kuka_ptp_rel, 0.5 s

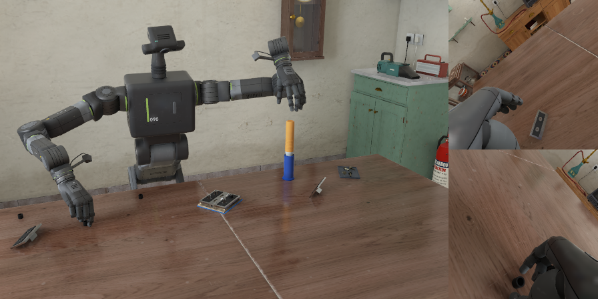R joints 67 62 -59 87 84 -55 -13, 577 -349 17, 0 0 -100, 85 52 1, 17, tips 15 24 124, 15 69 125, 6 44 74, -10 40 66, -21 39 59. L joints 110 72 -61 102 82 -96 29, 485 394 313, 0 -1 -100, -100 -3 0, 96, tips 15 12 123, 21 -106 124, 4 -106 125, -13 -107 122, -28 -104 102. Torso joints 181. Base. Camera 1865 -276 671, -90 28 -33, 30 95 -2

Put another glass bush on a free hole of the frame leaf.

R: GRIP(7.7)
R: SET_thumb({thumb_x 0.1, thumb_y 7.6, thumb_z 0.1})
R: SET_index({index_x -0.4, index_y -6.5, index_z 0.1})
